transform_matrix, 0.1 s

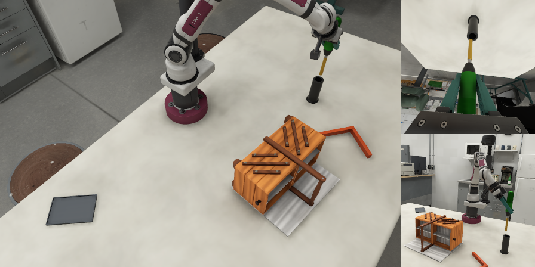R 378 348 260, -1 66 -75, -100 -3 -2, 32. Camera 645 -603 921, -44 45 -78, 77 64 -6
matrix: 0.031 -0.999 -0.005 0.378 -0.747 -0.027 0.664 0.348 -0.664 -0.017 -0.747 0.260; gripper: 0.032

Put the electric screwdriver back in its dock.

matrix: 0.036 -0.999 -0.023 0.374 -0.749 -0.042 0.662 0.353 -0.662 -0.007 -0.749 0.246; gripper: 0.000
